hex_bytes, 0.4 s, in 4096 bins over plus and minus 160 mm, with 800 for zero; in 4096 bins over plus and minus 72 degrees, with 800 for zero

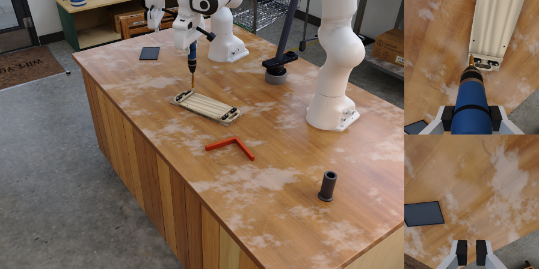R -221 698 1744, 0 100 0, -12 0 -99, 10. L -57 687 1494, 1 100 -1, -45 0 -89, 36. Camera 917, -1 60 80, 100 2 0

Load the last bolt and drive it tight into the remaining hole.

800800800800800800E088037E6836800800800FFF
